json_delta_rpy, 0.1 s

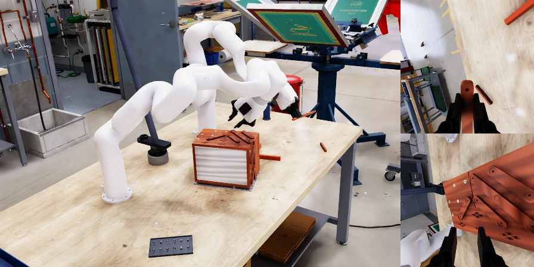R 448 12 290, -69 0 -73, 73 0 -69, 30. L 518 419 192, 63 -21 -75, -71 24 -66, 16. Camera 1299 -1315 907, -57 73 -39, 80 59 -7

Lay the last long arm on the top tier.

{"right": {"position": {"x": 2.2, "y": -1.3, "z": 2.2}, "rotation": {"roll": 0.2, "pitch": 2.6, "yaw": -3.2}}, "left": {"position": {"x": -4.1, "y": -19.5, "z": 9.3}, "rotation": {"roll": -1.2, "pitch": -2.4, "yaw": -2.8}, "grip": 0.00}}
